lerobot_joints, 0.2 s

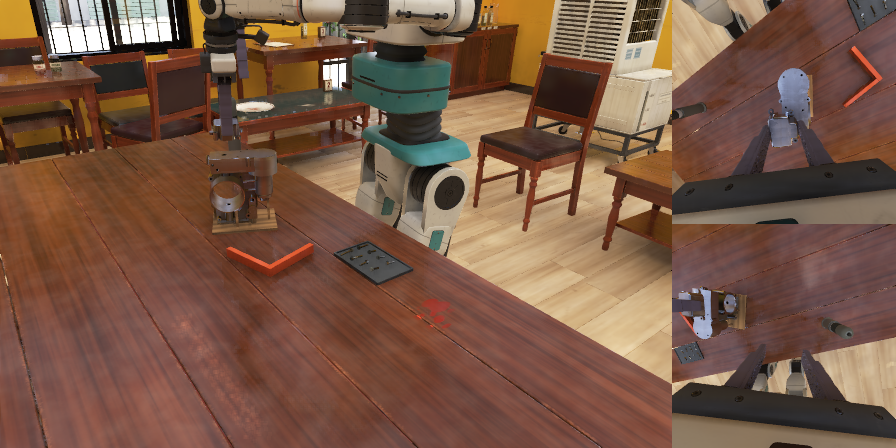R joints 99 45 -85 108 -77 92 79, 427 -155 306, 0 13 -99, -26 -96 -13, 66. L joints 95 23 -94 75 -79 83 -141, 542 82 239, -1 -15 -99, 20 97 -15, 50. Torso joints 408. Base. Camera 817 1216 553, -39 -81 -44, -90 43 1
{"right_j1.pos": 99.4, "right_j2.pos": 45.3, "right_j3.pos": -85.1, "right_j4.pos": 108.2, "right_j5.pos": -76.7, "right_j6.pos": 91.9, "right_j7.pos": 79.3, "right_grip.pos": 51, "left_j1.pos": 95.0, "left_j2.pos": 22.9, "left_j3.pos": -94.0, "left_j4.pos": 74.8, "left_j5.pos": -79.5, "left_j6.pos": 82.9, "left_j7.pos": -140.6, "left_grip.pos": 39, "t1.pos": 408.2, "forward.pos": 0.0, "left.pos": 0.0, "turn_left.pos": 0.0}

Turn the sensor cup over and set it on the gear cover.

{"right_j1.pos": 101.4, "right_j2.pos": 40.9, "right_j3.pos": -87.1, "right_j4.pos": 107.1, "right_j5.pos": -78.4, "right_j6.pos": 96.3, "right_j7.pos": 82.1, "right_grip.pos": 51, "left_j1.pos": 96.2, "left_j2.pos": 18.2, "left_j3.pos": -96.9, "left_j4.pos": 70.2, "left_j5.pos": -82.1, "left_j6.pos": 86.8, "left_j7.pos": -143.1, "left_grip.pos": 32, "t1.pos": 408.2, "forward.pos": 0.0, "left.pos": 0.1, "turn_left.pos": 0.0}
